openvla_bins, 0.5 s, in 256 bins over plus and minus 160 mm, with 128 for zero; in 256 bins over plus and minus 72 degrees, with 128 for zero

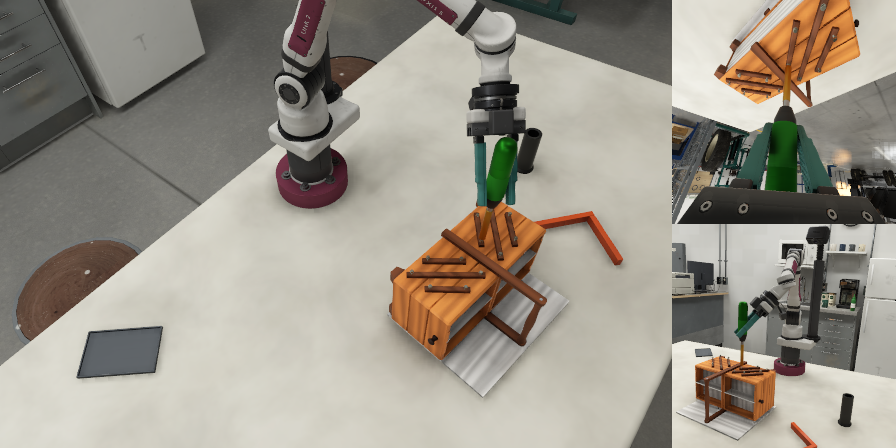R 253 -41 826, 6 99 15, 100 -5 -3, 32. Camera 921, -6 -63 -78

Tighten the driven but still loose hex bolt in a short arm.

129 106 135 128 125 124 5
